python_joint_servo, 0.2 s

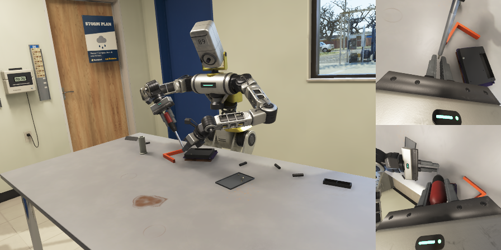R joints 84 17 -74 82 98 -78 35, 476 50 234, -4 49 -87, 46 -76 -45, 30. L joints 51 51 -61 93 107 -60 -60, 469 136 107, 7 -74 -67, -100 -9 0, 10. Torso joints 384. Base. Camera 1415 1137 549, -68 -70 -23, -70 71 -9
right.servo_j([1.470, 0.302, -1.298, 1.427, 1.707, -1.361, 0.607])
right.gripper.move(0.030)
left.servo_j([0.897, 0.896, -1.060, 1.629, 1.866, -1.048, -1.054])
left.gripper.move(0.010)
torso.move(0.384)
base.move(0.000, 0.000, 0.000)

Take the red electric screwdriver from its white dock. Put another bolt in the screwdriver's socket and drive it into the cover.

right.servo_j([1.468, 0.303, -1.297, 1.430, 1.706, -1.356, 0.608])
right.gripper.move(0.020)
left.servo_j([0.897, 0.895, -1.060, 1.630, 1.866, -1.047, -1.053])
